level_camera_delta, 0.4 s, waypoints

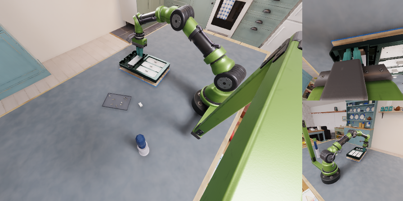R -85 490 727, -5 100 -8, 84 0 -55, 10. Camera 533, 0 84 55, 100 0 0

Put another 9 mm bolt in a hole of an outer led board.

R502475501500500500500
